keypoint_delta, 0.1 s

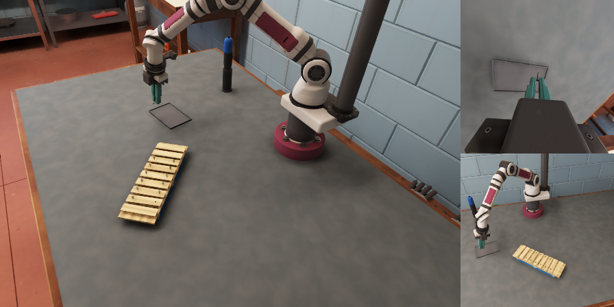R -242 610 988, -12 96 23, -74 -24 62, 6. Camera 685, 3 66 75, 100 -4 0

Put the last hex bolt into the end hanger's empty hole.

R511493432492489539498489525
